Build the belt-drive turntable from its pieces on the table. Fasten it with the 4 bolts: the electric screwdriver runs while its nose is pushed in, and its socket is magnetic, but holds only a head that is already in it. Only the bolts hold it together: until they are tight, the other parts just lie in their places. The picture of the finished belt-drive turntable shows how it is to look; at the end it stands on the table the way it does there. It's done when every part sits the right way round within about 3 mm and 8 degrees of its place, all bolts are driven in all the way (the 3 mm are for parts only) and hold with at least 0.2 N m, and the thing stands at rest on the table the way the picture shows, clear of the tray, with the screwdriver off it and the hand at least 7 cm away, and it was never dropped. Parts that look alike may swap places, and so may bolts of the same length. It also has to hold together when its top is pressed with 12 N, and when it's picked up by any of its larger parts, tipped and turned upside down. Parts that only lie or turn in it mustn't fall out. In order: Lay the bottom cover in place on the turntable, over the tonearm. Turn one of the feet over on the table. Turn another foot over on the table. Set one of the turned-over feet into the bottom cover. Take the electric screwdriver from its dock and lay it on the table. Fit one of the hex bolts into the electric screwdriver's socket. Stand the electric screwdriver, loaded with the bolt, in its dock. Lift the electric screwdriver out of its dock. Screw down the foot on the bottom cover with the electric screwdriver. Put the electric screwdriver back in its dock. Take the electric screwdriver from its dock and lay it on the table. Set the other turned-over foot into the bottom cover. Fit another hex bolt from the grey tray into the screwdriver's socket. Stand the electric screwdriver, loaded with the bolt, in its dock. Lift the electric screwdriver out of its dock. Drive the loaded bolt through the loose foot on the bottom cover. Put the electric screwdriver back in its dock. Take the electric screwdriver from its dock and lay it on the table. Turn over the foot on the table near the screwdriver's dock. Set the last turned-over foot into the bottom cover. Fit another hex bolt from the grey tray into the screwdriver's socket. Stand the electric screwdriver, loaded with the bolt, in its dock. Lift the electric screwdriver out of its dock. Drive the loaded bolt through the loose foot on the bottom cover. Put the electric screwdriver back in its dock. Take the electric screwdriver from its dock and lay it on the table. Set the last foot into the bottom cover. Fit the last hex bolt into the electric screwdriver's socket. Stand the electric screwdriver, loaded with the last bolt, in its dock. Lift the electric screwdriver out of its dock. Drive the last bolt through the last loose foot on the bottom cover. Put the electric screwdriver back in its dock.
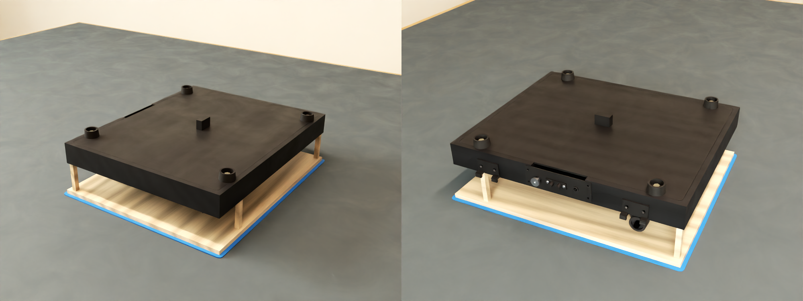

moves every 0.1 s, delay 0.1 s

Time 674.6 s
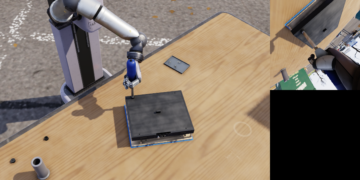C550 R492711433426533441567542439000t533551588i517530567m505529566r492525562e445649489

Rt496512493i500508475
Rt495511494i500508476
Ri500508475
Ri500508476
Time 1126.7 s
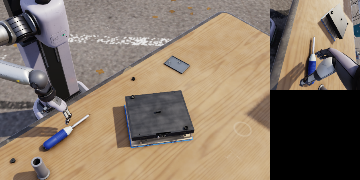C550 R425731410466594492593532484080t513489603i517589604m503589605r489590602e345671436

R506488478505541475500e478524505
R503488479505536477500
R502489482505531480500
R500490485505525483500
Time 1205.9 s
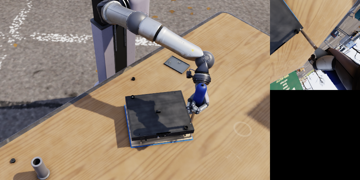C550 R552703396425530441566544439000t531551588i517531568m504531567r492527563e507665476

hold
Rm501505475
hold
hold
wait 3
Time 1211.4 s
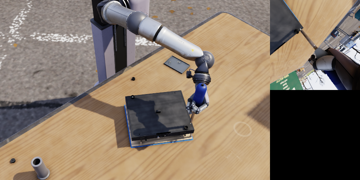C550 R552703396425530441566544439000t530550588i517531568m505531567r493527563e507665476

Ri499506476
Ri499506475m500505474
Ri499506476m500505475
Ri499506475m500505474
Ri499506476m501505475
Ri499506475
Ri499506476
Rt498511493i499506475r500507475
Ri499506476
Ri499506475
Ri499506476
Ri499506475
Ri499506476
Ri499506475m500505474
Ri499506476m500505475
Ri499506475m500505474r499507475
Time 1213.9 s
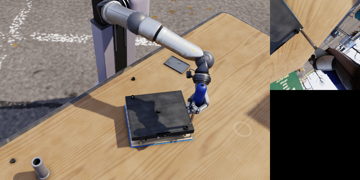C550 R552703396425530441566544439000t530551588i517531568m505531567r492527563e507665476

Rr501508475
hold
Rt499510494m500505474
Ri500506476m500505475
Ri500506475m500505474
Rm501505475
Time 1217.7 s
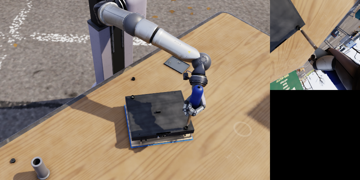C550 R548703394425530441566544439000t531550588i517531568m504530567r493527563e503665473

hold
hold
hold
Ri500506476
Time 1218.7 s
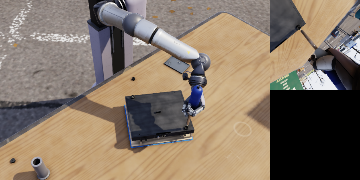C550 R548703394425530441566544439000t531550588i517531568m504530567r492527563e503665473

Ri499506475
hold
R500499502r500508475
R500501502
R500503502
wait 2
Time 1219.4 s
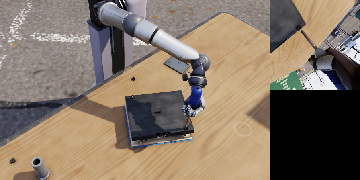C550 R548704394425530441566544439000t531550588i517531568m504530567r492527563e503666473

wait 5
Rt498511494r501508475
hold
hold
Ri500506476
Ri500506475
Rt498511493i500506476
Ri499506475r500508475
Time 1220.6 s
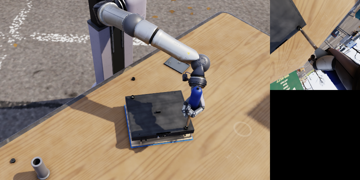C550 R548705394425530441566544439000t531550588i517531568m505530567r493527563e503666473

Ri499506476
Ri499506475
Ri499506476
Ri499506475
Ri499506476
Ri499506475
Ri499506476
Ri499506475r499508475
Ri499506476
Ri499506475
Ri499506476
Ri499506475
hold
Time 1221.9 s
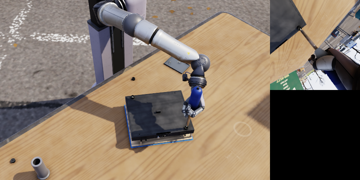C550 R548705394425530441566544439000t531550588i517531568m505530567r492526563e503666473

Rr500508475
hold
hold
hold
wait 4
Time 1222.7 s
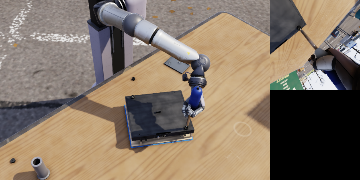C550 R548705394425530441566544439000t531550588i517531568m505530567r492526563e503666473

hold
Ri500506476
Ri500506475r501508475
Ri500506476
Ri499506475
Ri499506476
Ri499506475r500508475
Ri499506476
Ri499506475
Ri499506476
Ri499506475
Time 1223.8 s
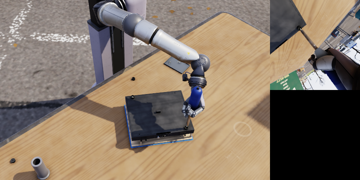C550 R548705394425530441566544439000t531551588i517531568m505530567r493527563e503666473

Ri499506476
Ri499506475
Ri499506476
Ri499506475
Ri499506476
Ri499506475r499508475
Ri499506476
Ri499506475
hold
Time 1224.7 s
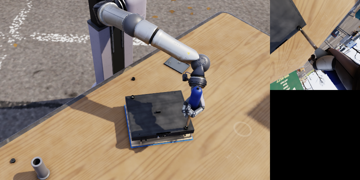C550 R548705394425530441566544439000t531551588i517531568m505530567r492526563e503666473

hold
hold
Rr500508475
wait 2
Ri500506476
Ri500506475
Ri500506476
Ri499506475
Ri499506476
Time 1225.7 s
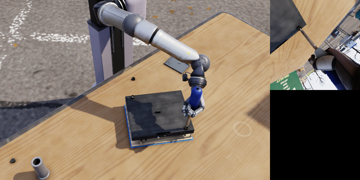C550 R548705394425530441566544439000t531551588i517531568m505530567r492526563e503666473

Ri499506475
Ri499506476
Ri499506475r501508475
Ri499506476 B499499500
Ri499506475
Ri499506476
Ri499506475
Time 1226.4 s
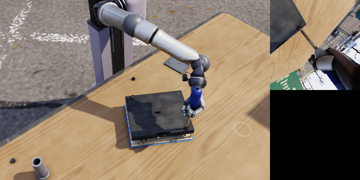C550 R547705394425530441566544439000t531551588i517531568m505530567r493526563e502666473

hold
Rr500508475
hold
hold
hold
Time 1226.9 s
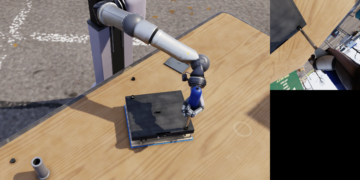C550 R547705394425530441566544439000t531550588i517531568m505530567r493526563e502666473

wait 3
Ri500506476
Ri500506475
Ri500506476
Ri499506475r499508475
Ri499506476
Ri499506475
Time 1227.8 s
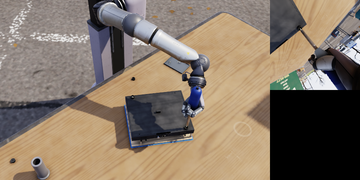C550 R547705394425530441566544439000t531551588i517531568m505530567r492526563e502666473

Ri499506476
Ri499506475
R500500502i499506476
R500503502i499506475r500508475
R500506502e500509500
R500508502
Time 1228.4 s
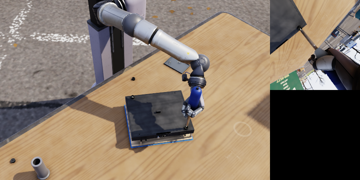C550 R547705394425530441566544439000t531550588i517531568m505530567r492526563e502666473

R500509502
R500506502e500510500
R500498501e501499500
hold
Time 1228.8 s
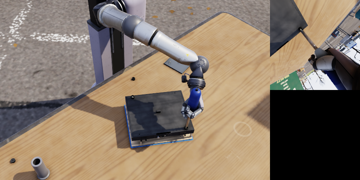C550 R547707394425530441566543439000t531550588i517531568m504530567r492526563e502669473

Ri500506476
Ri500506475r501508475
R500498502t497511494i500506476
Ri499506475
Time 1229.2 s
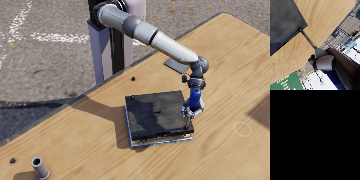C550 R547707394425530441566544439000t531550588i517531568m505530567r493526563e502668473

Ri499506476
Ri499506475r500508475
Ri499506476
Ri499506475
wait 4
Ri500506476
Rt498511494i500506475
Ri500506476
Ri499506475
Rt498511493i499506476
Ri499506475
Ri499506476
Ri499506475
Ri499506476
Ri499506475
Rr499508475
hold
hold
Rr500508475
Ri500506476
Ri500506475
Ri500506476
Ri499506475
Ri499506476
Ri499506475
Ri499506476
Ri499506475
hold
hold
Ri500506476
Ri500506475
Ri500506476r501508475
Ri499506475
Ri499506476
Ri499506475
Ri499506476
Ri499506475r500508475
Ri499506476
Ri499506475
hold
hold
Ri500506476
Ri500506475
Ri500506476
Ri499506475
Ri499506476
Ri499506475
Ri499506476
Ri499506475
Ri499506476
Ri499506475
Rr499508475
hold
Rt497511494i500506476
Ri500506475
Ri500506476
Ri499506475r500508475
Ri499506476
Ri499506475
Ri499506476
Ri499506475
Ri500506476
Ri500506475
Ri500506476
Ri499506475r501508475
Ri499506476
Ri499506475
Rt498511494i499506476
Ri499506475
hold
Rt498511493r500508475
Ri500506476
Ri500506475
Ri500506476
Ri499506475
Ri499506476
R500497502i499506475
R500496502i499506476
R500495502i499506475
hold
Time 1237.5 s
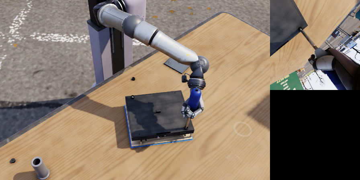C550 R547707394425530441566544439000t531551588i517531568m505530567r492526563e502667473

hold
Ri500506476
Ri500506475
Ri500506476
Ri499506475
Ri499506476
Ri499506475
Ri499506476
Ri499506475
Ri499506476r499508475
Ri499506475
B501499500
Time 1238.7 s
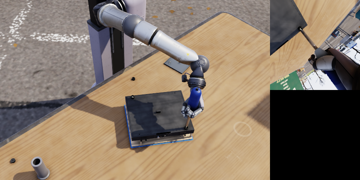C550 R547706394425530441566544439000t531551588i517531568m505530567r492526563e502667473

Rr500508475
Ri500506476
Ri500506475
Ri500506476
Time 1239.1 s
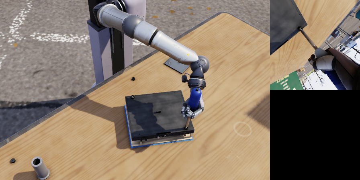C550 R547706393425530441566544439000t531551588i517531568m505530567r492526563e502667473

Ri499506475
Ri499506476
Ri499506475
Ri499506476
Ri499506475
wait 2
Ri500506476
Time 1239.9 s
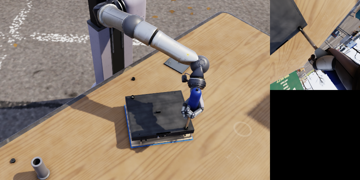C550 R547706393425530441566544439000t531551588i517531568m505530567r492526563e502667473

Ri500506475r501508475
Ri500506476
Ri499506475
Ri499506476
Ri499506475
Ri499506476
R500499502i499506475r500508475
R500501502i499506476
R500504502i499506475e500506500
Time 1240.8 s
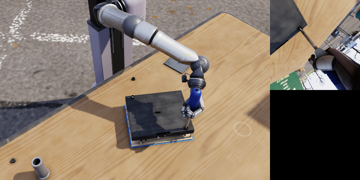C550 R547706393425530441566544439000t531551588i517531568m505530567r493526563e502667473

R500506502
R500507502t497511494
R500498501i500506476
Ri500506475
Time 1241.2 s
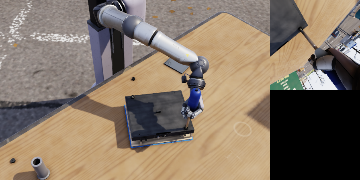C550 R547707394426530441566543439000t531550588i517531568m505530567r492526563e502669473

Ri500506476
Ri499506475
Ri499506476
Ri499506475
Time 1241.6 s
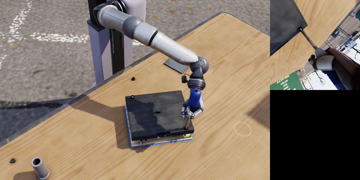C550 R547707393425530441566544439000t531550588i517531568m505530567r492526563e502669473

Ri499506476
R500497502i499506475
Ri500506476
Ri500506475
Ri500506476
Ri499506475
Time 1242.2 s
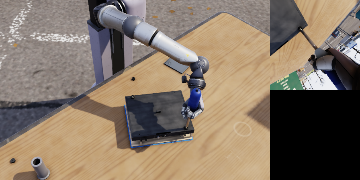C550 R547707393425530441566544439000t531550588i517531568m505530567r492526563e502668473

Ri499506476
Ri499506475
Ri499506476r499508475
Ri499506475
Rt498511494i499506476
Ri499506475r500508475
Ri500506476
Ri500506475
Ri500506476
Rt498511493i499506475
Ri499506476
Ri499506475
Ri499506476
Ri499506475
Ri500506476
Ri500506475r501508475
Ri500506476
Ri499506475
Ri499506476
Ri499506475
Ri499506476
Rt497511494i499506475r500508475
Ri499506476
Ri499506475
Ri500506476
Ri500506475
Ri500506476
Ri499506475
Ri499506476
Ri499506475
Ri499506476m500505475
Ri499506475
Ri499506476
Ri499506475
Ri500506476
Ri500506475
Ri500506476m501505475
Ri499506475
Ri499506476
Ri499506475
Ri499506476r499508475
Ri499506475
Ri500506476
Ri500506475r500508475
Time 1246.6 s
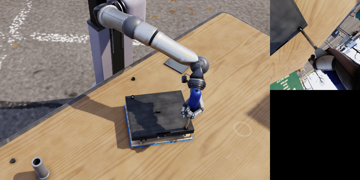C550 R547707393425530441566544439000t531550588i517531568m504530567r492526562e502668473

Ri500506476
Ri499506475
Ri499506476
Ri499506475
Ri499506476
Ri499506475
Ri500506476
Ri500506475
Ri500506476
Ri499506475r501508475
Ri499506476
Ri499506475
Ri499506476
Ri499506475
Ri500506476
Ri500506475r500508475
Ri500506476
Ri499506475
Ri499506476
Ri499506475
Ri499506476
R500500502i499506475
R500502502i499506476
R500504502i499506475e500507500
R500504502i500506476
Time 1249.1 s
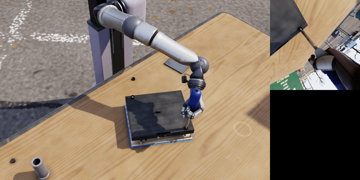C550 R547708393425530441566544439000t531550588i517531568m505530567r492526563e502669473

Ri500506475
Ri500506476
Ri499506475
Ri499506476
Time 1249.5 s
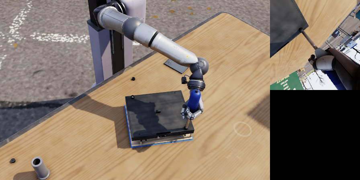C550 R547709393425530441566544439000t531550588i517531568m505530567r492526563e502670473

Ri499506475
Ri499506476
Ri499506475
R500498502i500506476
Ri500506475
Ri500506476
Ri499506475
Ri499506476
Ri499506475
Ri499506476
Ri499506475
Ri499506476
Ri499506475
Rt498511494i500506476
Ri500506475
Ri500506476r499508475
Ri499506475
Ri499506476
Ri499506475
Ri499506476
Ri499506475r500508475
Rt498511493i500506476r500508476
Ri500506475
Ri500506476r500508475
Ri499506475
Ri499506476
Rt497511494i499506475r501508475
Ri499506476
Ri499506475
Ri499506476
Ri499506475
Ri500506476
Ri500506475r500508475
Ri500506476
Ri499506475
Ri499506476
Ri499506475
Ri499506476
Ri499506475
Ri499506476
Ri499506475
Ri500506476
Ri499506475
Ri500506476
Ri499506475
Ri499506476
Ri499506475
Ri500506476
Ri499506475
Ri500506476
Rt497511494i499506475
Ri499506476
Ri499506475
Ri500506476
Ri500506475
Ri500506476
Ri499506475
Ri499506476
Ri499506475
Ri499506476
Ri499506475
Ri499506476r499508475
Ri499506475
Ri500506476
Ri500506475
Ri500506476r500508475
Ri499506475
Ri499506476
Ri499506475
Ri500506476
Ri500506475
Ri500506476r501508475
Ri499506475
Ri499506476
Ri499506475
Rt497511493i499506476
Ri499506475
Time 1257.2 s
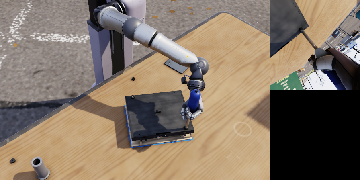C550 R547709393425530441566544439000t531550588i517531568m505530567r493526562e502670473

Ri500506476
Ri500506475
Ri500506476
Ri499506475r500508475
Ri499506476
Ri499506475
Ri499506476
Ri499506475
Ri500506476
Ri500506475
Ri500506476
Ri499506475
Ri499506476
